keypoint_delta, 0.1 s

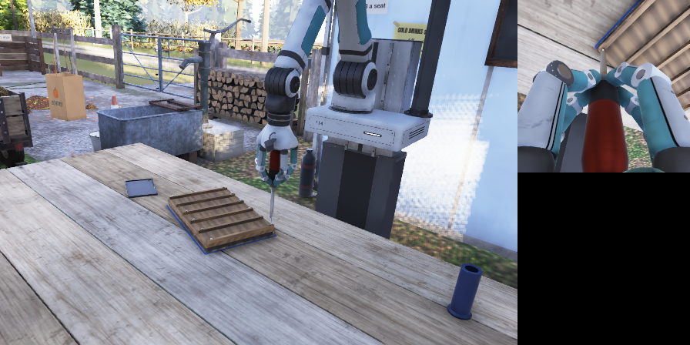R 60 355 933, -1 100 1, -37 -1 93, 19, tips 0 -19 145, 17 -6 145, 10 14 145, -10 13 145, -16 -6 145. Base. Camera 1293, 2 34 94, 100 -5 0

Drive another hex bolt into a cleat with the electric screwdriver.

R499506500495501514506501487t502523485i470506478m487480484r516476479l528506481 B500500500
